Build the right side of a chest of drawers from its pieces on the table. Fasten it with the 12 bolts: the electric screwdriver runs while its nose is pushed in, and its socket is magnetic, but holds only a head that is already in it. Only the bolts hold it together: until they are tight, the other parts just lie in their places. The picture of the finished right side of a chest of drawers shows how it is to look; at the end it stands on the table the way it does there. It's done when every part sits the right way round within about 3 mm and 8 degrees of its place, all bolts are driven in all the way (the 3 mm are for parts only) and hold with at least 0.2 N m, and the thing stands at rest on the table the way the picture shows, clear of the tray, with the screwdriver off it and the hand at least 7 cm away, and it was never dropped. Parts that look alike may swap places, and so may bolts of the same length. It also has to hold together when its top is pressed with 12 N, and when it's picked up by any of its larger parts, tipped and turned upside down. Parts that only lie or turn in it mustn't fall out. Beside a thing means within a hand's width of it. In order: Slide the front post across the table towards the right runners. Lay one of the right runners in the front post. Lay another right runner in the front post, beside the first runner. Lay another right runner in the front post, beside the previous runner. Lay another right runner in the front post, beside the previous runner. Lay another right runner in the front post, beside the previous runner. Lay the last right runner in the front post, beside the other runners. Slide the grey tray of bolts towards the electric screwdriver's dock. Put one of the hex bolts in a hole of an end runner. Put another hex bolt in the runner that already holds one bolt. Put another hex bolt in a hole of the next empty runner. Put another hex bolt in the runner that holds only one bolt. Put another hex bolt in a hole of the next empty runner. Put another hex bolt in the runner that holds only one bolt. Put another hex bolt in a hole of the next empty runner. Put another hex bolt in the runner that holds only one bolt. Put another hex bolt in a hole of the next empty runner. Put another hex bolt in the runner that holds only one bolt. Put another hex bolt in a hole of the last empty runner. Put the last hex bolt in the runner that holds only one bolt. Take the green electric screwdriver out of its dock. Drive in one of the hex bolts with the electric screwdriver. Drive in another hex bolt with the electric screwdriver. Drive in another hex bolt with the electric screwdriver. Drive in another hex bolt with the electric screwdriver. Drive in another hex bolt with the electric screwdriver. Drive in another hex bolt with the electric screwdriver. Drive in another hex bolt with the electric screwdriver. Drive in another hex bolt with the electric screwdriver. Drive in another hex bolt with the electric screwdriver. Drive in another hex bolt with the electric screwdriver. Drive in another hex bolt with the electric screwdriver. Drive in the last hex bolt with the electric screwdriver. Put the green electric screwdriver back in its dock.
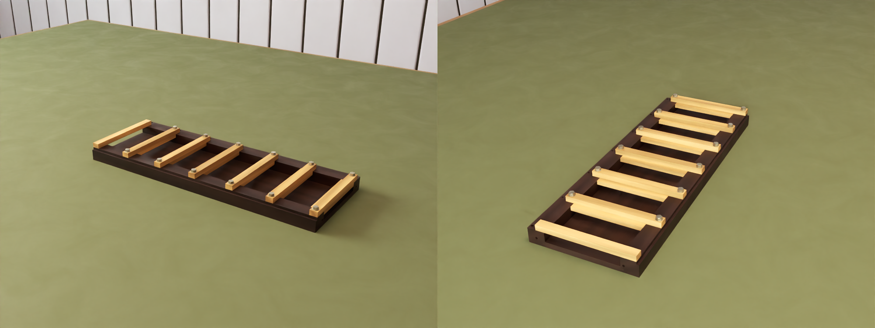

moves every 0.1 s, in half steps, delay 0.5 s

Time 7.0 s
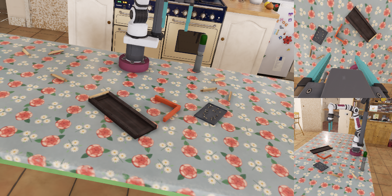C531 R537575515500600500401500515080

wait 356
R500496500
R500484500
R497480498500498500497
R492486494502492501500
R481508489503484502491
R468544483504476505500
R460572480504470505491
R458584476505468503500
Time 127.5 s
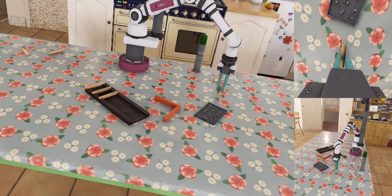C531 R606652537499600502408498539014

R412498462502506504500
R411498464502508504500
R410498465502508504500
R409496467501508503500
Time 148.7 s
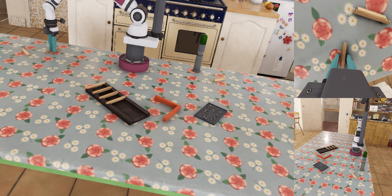C531 R384660624501600501424500565025

hold
R500500500500500500496
hold
R500500500500500500496
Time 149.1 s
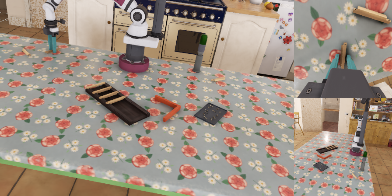C531 R384660624501600501424500565021

hold
R500500500500500500496
hold
hold
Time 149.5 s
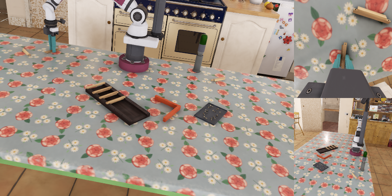C531 R384660624501600501424500565015

R500500500500500500505
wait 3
R500496500
R502484501
R502472494500498500500
R500466483500492500500
R497468462500482500500
R496480432498470499500
R496492413498462499500
R499496405498458499500
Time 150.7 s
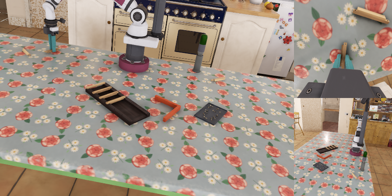C531 R385657624500600501424500565014

R505496404498458499500
R510496400498456499500
R514496398498456499500
R518498399496456499500
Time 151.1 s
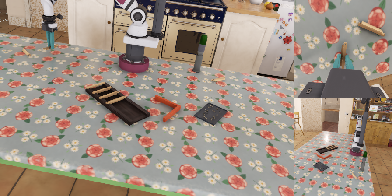C531 R384652613500600501414500551014

R521500401496456499500
R527502403498456499500
R532502403498456499500
R537500407497456498500
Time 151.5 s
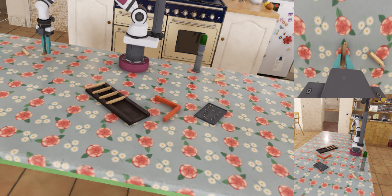C531 R385651591501600502402500520014

R540500409497454498500
R545500409497454498500
R548498412497456498500
R551496414498456499500
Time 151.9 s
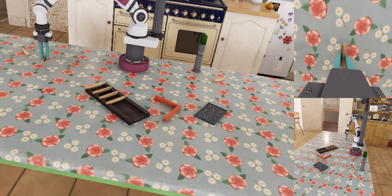C531 R391651569500600502401501487014

R556496417498454499500
R562498419497454498500
R564498423497456498500
R567498427497456498500
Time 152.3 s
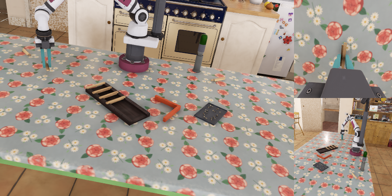C531 R400651549501600501411502454014

R570500432498454496500
R575500435499454497500
R579500437498454499500
R581500441497454498500
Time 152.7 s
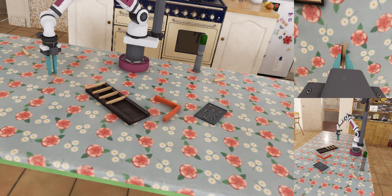C531 R413650531501600501432502426014

R584500444498454496500
R587500450498454496500
R588500456499454497500
R593498459499454497500
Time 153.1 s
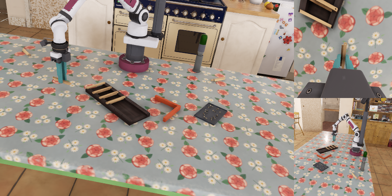C531 R429650516501600502462502408014

R595498463498454496500
R595496468498454496500
R594496472499454497500
R596498476499454497500
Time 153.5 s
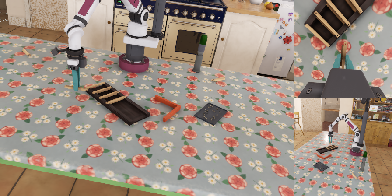C531 R448650505502600502496502400014

R596500480498454496500
R592502485498456496500
R577510490499464497500
R552520494499476497500
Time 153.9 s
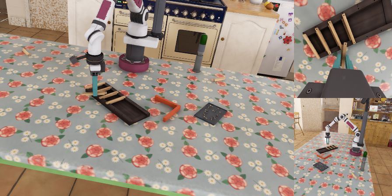C531 R469649497502600502531502405014

R529526496499488497500
R511522498
R503514499
hold
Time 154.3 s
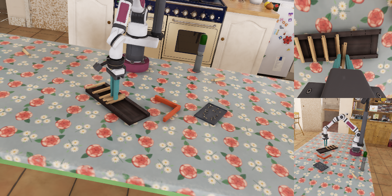C531 R489649494502600502561501421014

hold
hold
hold
hold
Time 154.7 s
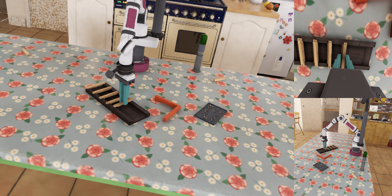C531 R495654493503600503567500426014

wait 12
R500502500501498498500
R500506500
R500508500
R500506500
R498504499
R497502498
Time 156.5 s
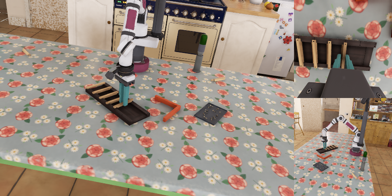C531 R495654493503600503567500426014

R497502498
R497502498498500503500
R497504498497500505500
R500504500497500505500
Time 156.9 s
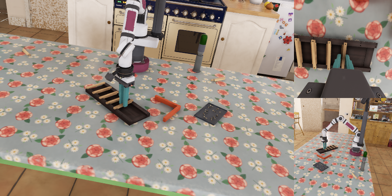C531 R495656493503600503568500426014

R500504500
R500504500497500501500
hold
R500504500
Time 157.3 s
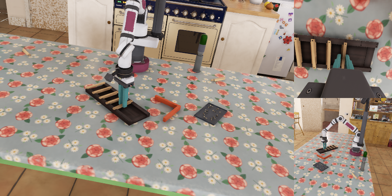C531 R494656493502600502568500426014

hold
hold
hold
hold
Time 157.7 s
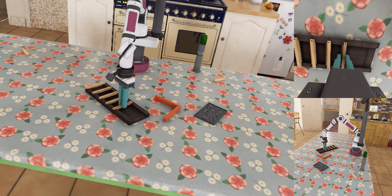C531 R494657492500600500568500426014

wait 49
R500504500500500500515
R500504500500500500510
hold
hold
hold
R500492500
R501482498
R512472501501502503500
R524464504
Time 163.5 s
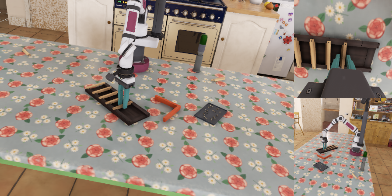C531 R494657492500600500568500426024

R549472507501502503500
R577488511501504506505
R592496517501504506500
R597502520499504504500
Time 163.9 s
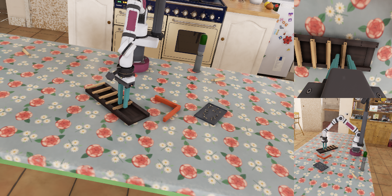C531 R494655492500600500567500426024

R598502523499504504497
R599500526498504503500
R599500529498504503500
R597500532496504502500
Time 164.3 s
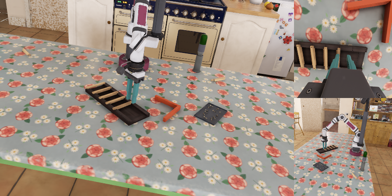C531 R507650494496600500565503424029

R595502535496504502500
R591500537494502501500
R590500542494502501500
R588502545493502500503
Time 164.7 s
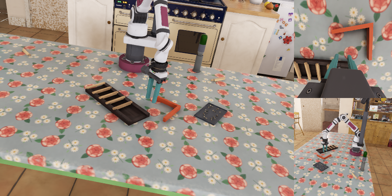C531 R529650500492600498563504422026

R588502548494502498500
R588500552494502498500
R586500556493502496500
R584500557493502496500
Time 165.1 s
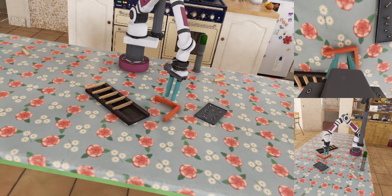C531 R549650508489599494561502421026

R581500562493502496500
R579500566493502493500
R575500568493502493500
R573500571493502493500
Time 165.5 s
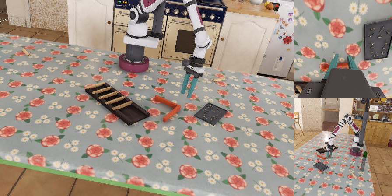C531 R569650519488599488560498420029

R571500573494502491500
R570500574495502489500
R566500577496504488500
R561500580495504487500
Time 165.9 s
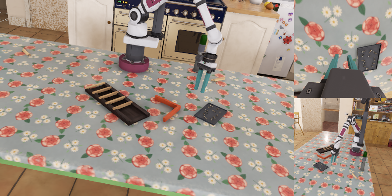C531 R586649533491598482558490419029

R558500583495504487500
R558500583497504486500
R555502583500504486500
R549502584500506486500
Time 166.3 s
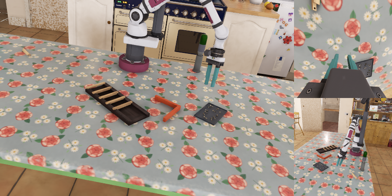C531 R602649549496597476556482419029

R544506581500506486500
R535512572502504487500
R524516550501502491500
R512516525
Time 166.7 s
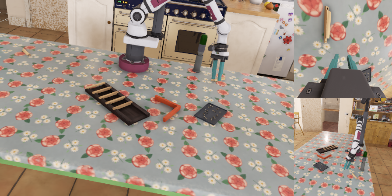C531 R614649567505596472551474418029

R504512508502500497500
R501506503
R500502500
hold
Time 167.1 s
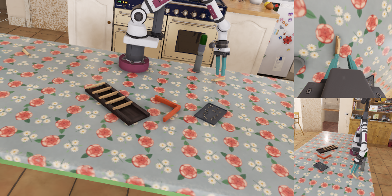C531 R623651583513595471545469416029

hold
hold
hold
hold
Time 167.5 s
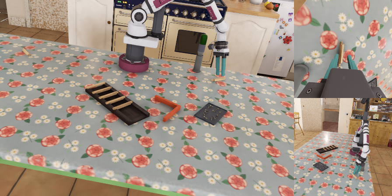C531 R624653585514595472545469416029

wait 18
R500506500
R498516499
R497522498
R498522496
R502516494
R506508492
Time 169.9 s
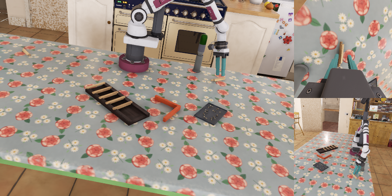C531 R624653585514595472545469416029

R507500490
R505496489
R505494489
R505492489
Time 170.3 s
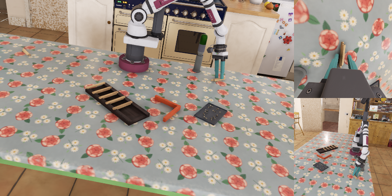C531 R623658584514595472545469416029

R505492489
R507492490
R507494490
R506496487
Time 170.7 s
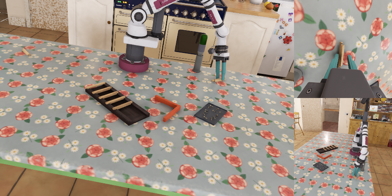C531 R625657582514595472545469416029

R506496487
R506494487
R505494489
R507494490
